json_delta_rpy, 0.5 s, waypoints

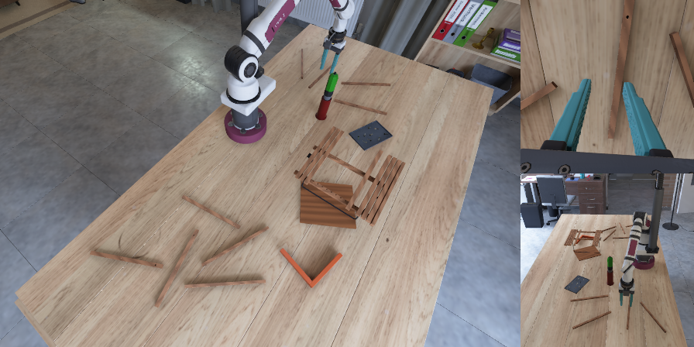R 124 462 54, 0 0 -100, -100 8 0, 40. Camera 410 -489 725, -28 41 -87, 82 57 0

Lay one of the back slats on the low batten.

{"arm": {"position": {"x": -20.2, "y": -37.7, "z": 31.6}, "rotation": {"roll": -0.3, "pitch": 0.1, "yaw": 0.0}, "grip": 0.30}}
